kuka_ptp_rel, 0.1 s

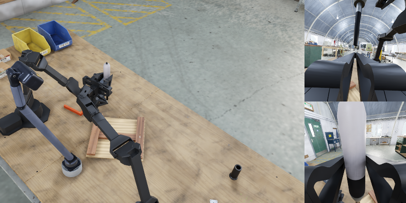R joints 86 24 54 -86 73 -103, 292 43 443, 97 23 0, 23 -97 0, 32. L joints 49 6 129 144 69 28, 278 45 266, 9 -96 28, -100 -9 4, 2. Camera -453 -778 1339, 59 43 -69, 66 -74 10

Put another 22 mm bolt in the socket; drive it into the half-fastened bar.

R: PTP_REL {A1 0.00, A2 0.00, A3 0.15, A4 -0.10, A5 -0.05, A6 0.04}
R: GRIP(22.2)
L: PTP_REL {A1 0.00, A2 0.00, A3 0.00, A4 -0.19, A5 -0.12, A6 0.19}
L: GRIP(0.0)
